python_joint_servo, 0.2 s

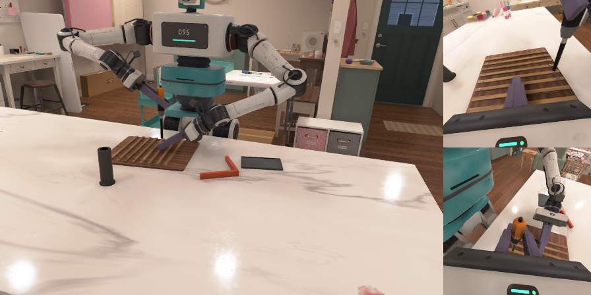R joints 79 56 -96 125 -60 45 -60, 287 -23 168, -26 74 -62, 95 33 0, 27. L joints 51 50 -89 105 -72 21 -61, 398 12 31, 13 -84 -53, -99 -15 0, 0. Torso joints 353. Base. Camera 1454 561 495, -89 -26 -37, -30 95 4
right.servo_j([1.385, 0.975, -1.684, 2.177, -1.046, 0.792, -1.051])
right.gripper.move(0.027)
left.servo_j([0.889, 0.869, -1.557, 1.840, -1.248, 0.366, -1.060])
left.gripper.move(0.000)
torso.move(0.353)
base.move(0.000, 0.000, 0.000)

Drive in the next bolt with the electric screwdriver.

right.servo_j([1.374, 0.967, -1.690, 2.169, -1.053, 0.786, -1.058])
right.gripper.move(0.000)
left.servo_j([0.892, 0.868, -1.562, 1.837, -1.253, 0.369, -1.053])
